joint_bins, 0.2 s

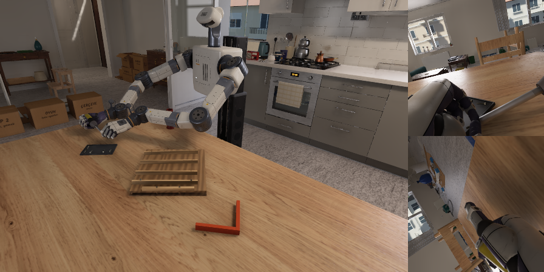R joints 65 24 -92 66 -22 -53 -95, 805 -176 111, 89 12 44, 45 -38 -81, 0, tips 68 94 79, 22 48 87, 5 44 83, -11 41 80, -29 46 76. L joints 50 13 -69 77 -15 -58 104, 718 -6 28, 55 -28 -78, -82 -35 -45, 0, tips 17 -41 106, 19 -53 108, 6 -45 63, -10 -43 56, -22 -42 51. Torso joints 611. Base. Camera 934 1168 564, -52 -74 -43, -82 57 1

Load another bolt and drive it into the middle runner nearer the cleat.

128 128 128 128 128 128 128 0 128 128 128 128 128 128 128 128 128 128 128 128 128 128 128 128 128 128 128 128 128 128 0 128 128 128 128 128 128 128 128 128 128 128 128 128 128 128 128 128 128 128
